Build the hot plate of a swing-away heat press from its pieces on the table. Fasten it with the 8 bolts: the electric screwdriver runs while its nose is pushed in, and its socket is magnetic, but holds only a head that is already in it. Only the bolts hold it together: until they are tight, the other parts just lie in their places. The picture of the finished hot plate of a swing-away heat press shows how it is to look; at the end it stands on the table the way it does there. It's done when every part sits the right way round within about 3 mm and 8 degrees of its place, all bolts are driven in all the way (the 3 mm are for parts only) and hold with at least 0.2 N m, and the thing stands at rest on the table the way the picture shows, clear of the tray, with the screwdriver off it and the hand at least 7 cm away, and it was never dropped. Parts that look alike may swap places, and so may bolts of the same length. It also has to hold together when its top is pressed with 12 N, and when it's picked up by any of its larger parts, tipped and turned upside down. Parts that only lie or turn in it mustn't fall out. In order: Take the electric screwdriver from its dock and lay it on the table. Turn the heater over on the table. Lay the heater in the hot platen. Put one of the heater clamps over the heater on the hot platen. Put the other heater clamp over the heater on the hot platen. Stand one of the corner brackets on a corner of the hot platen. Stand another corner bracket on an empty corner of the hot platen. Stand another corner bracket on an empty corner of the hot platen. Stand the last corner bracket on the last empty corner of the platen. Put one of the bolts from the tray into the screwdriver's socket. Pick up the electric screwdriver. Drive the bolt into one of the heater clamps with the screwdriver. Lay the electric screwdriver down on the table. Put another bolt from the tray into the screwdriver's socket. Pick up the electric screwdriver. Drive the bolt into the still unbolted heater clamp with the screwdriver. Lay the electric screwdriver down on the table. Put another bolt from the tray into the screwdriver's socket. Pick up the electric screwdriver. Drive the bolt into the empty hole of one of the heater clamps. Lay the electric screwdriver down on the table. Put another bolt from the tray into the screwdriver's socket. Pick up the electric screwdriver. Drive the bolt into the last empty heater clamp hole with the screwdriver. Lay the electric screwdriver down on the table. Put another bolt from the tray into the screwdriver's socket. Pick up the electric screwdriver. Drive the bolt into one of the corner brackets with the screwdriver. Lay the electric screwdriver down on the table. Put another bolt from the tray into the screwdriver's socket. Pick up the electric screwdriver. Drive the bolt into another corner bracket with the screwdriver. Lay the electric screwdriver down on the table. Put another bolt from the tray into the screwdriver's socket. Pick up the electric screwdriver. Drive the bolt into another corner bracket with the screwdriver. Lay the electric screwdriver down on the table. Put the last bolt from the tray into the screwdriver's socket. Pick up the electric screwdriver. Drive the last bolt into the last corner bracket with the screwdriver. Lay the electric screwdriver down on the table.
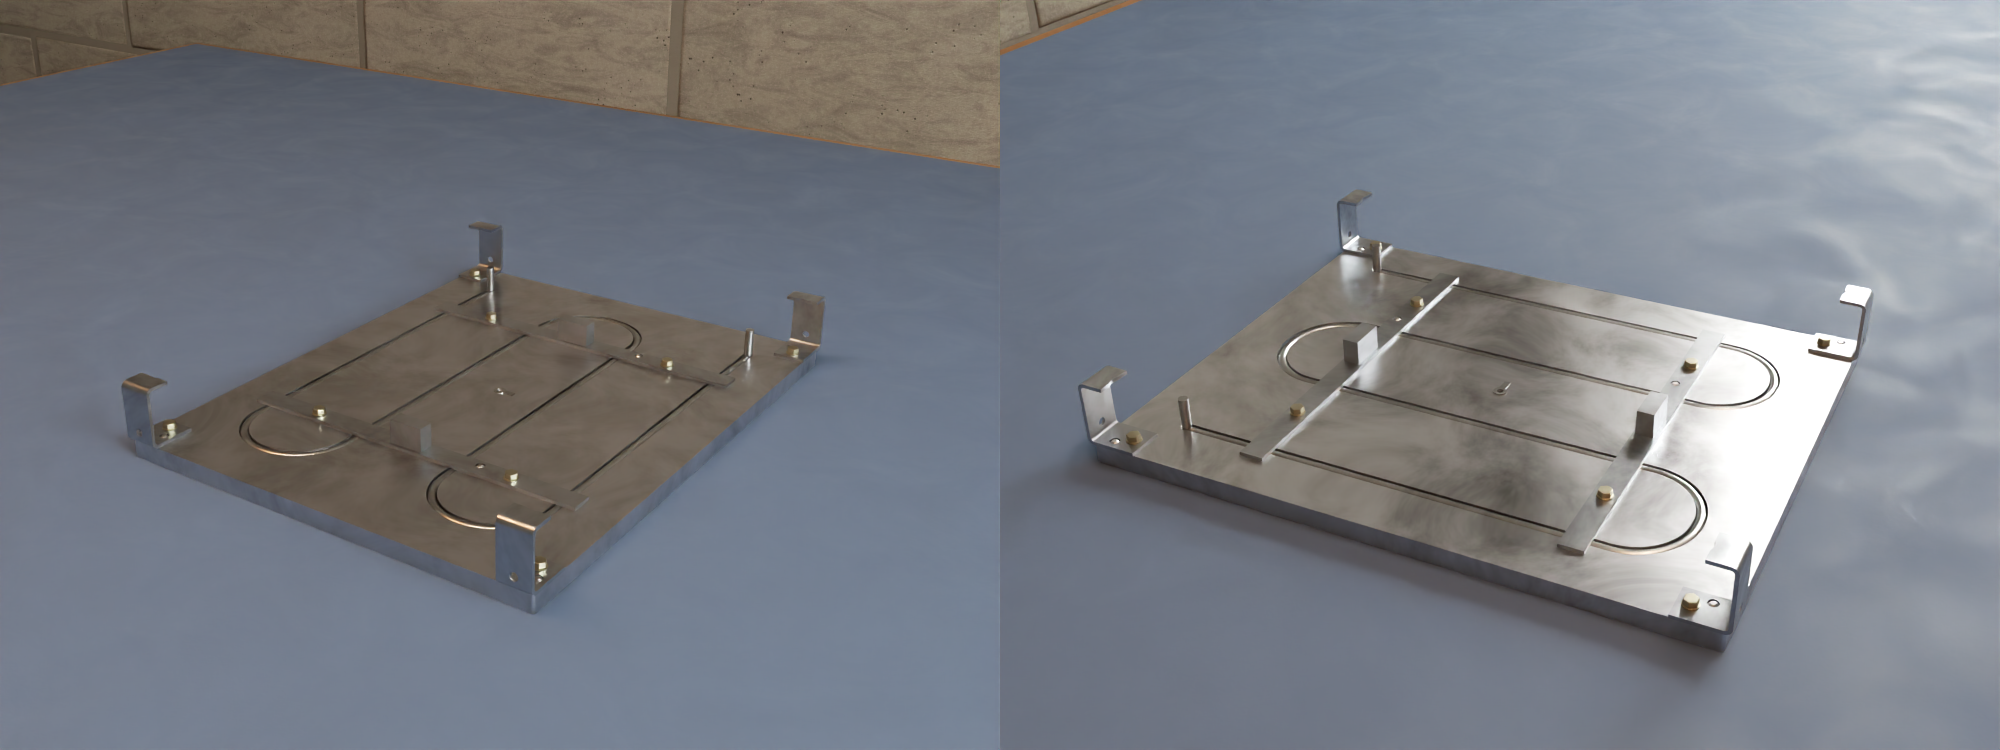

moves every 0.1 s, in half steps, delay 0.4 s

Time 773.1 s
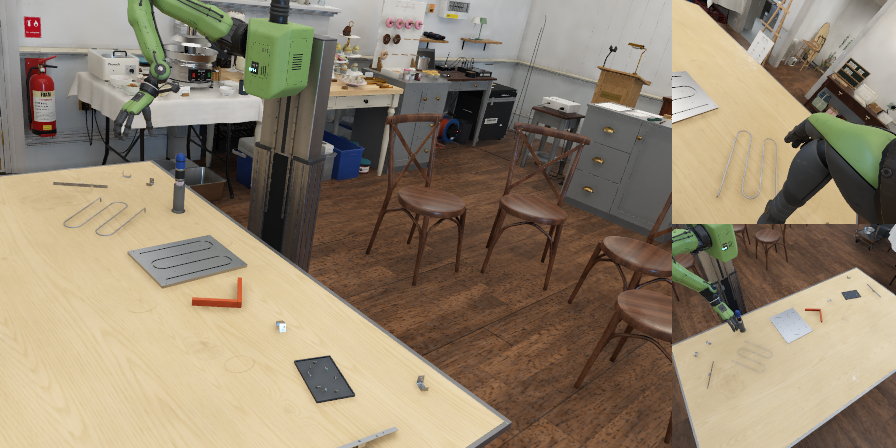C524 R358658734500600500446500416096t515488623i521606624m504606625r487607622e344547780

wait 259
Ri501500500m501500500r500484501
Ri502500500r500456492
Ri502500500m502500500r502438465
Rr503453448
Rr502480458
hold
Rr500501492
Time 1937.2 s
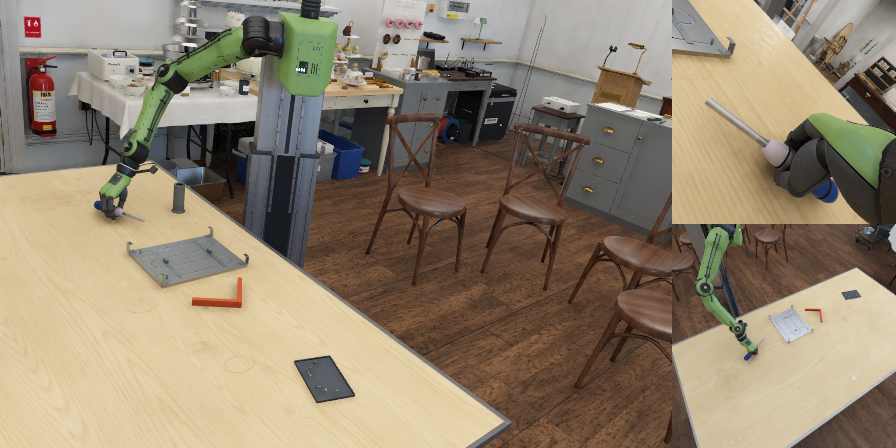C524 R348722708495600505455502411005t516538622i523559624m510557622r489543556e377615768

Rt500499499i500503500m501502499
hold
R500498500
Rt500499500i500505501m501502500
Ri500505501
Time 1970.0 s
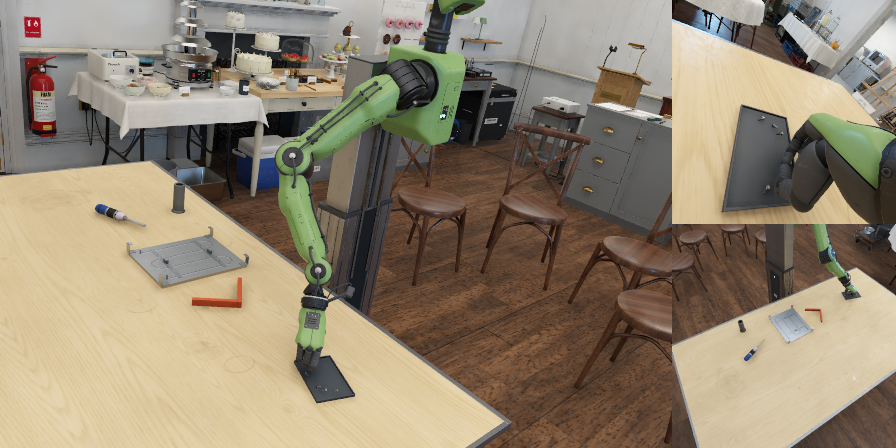C524 R519722539500600501494501400000t518539606i519552608m507544565r490542558e493621606

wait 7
Rt500502499
hold
hold
hold
hold
hold
hold
R500498500
R498486502
R498470502i501496497
R505456493498496502500
R516448478495488505500
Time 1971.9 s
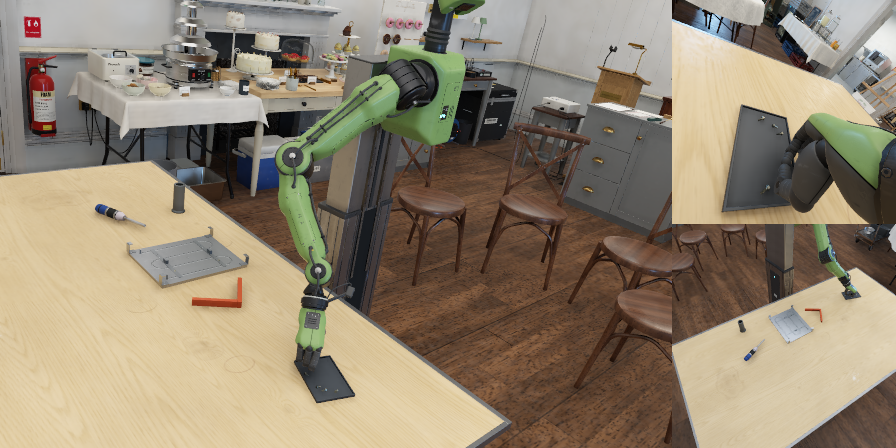C524 R519722539500600501494501400000t518539606i519552607m507544565r490542558e493621606

R523454463492482511500
R526466454492482513500
R524488457492490511500t500502500
R518504467494496509500
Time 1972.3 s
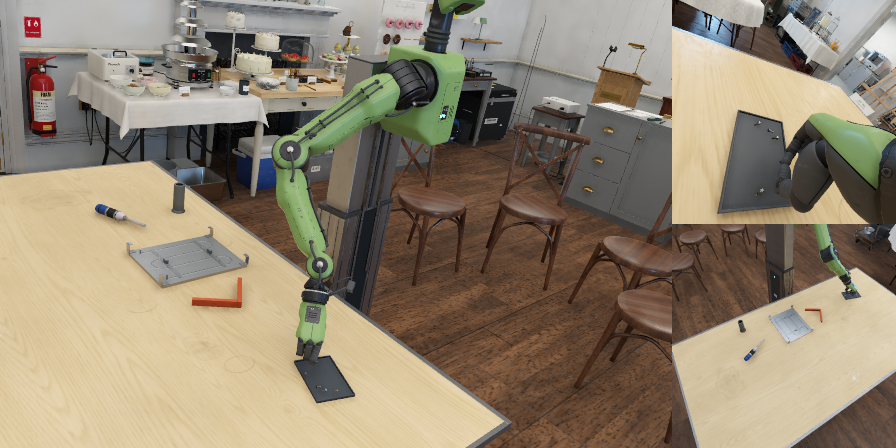C524 R519717538500600501495501400000t518539606i519552607m507544565r490542558e490615603

R511510482497500506500
R506504491
hold
hold
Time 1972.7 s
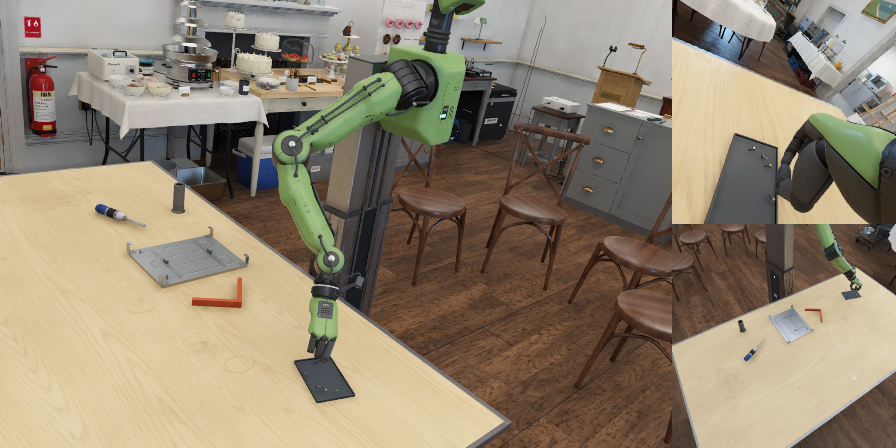C524 R524710529492600495506495400000t518539606i519552607m507544565r490542558e491613598

hold
hold
B499500499
R498500500 B494500497
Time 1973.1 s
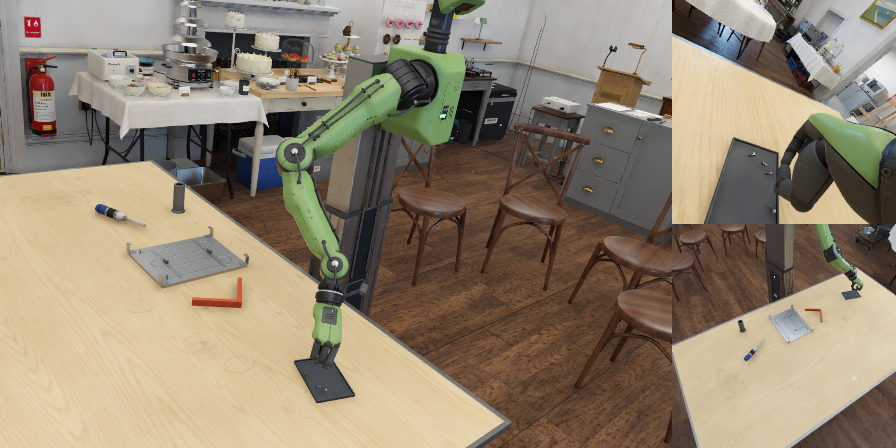C524 R525711527490599494506494400000t518539606i519552607m507544565r490542558e494617599

R493498503500502500500 B486500494
R485498506 B478500490
R479498506500504500500 B470500485
R477500506500504500500 B463501481
R479498506500504500500 B456501478
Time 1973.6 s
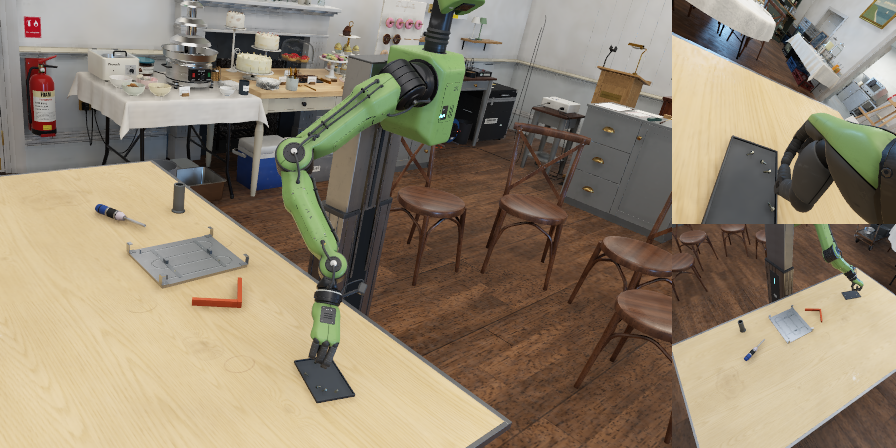C524 R523711528489599494505494400000t518539606i519552607m507544565r490542558e493617599

R481498507 B450501476
R487498506500502500500 B444501475
R487498506500504500500 B439502471
R485498506 B435502469
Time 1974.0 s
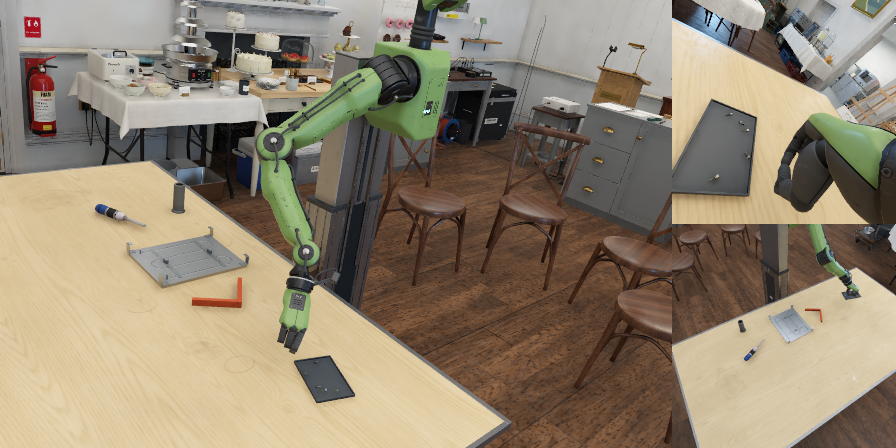C524 R502711540489599495498495400000t518539606i519552607m507544565r490542558e480615610

R485500506500502500500 B431502468
B429502467
R493498503500502500500 B426503465
R493498503 B425503464
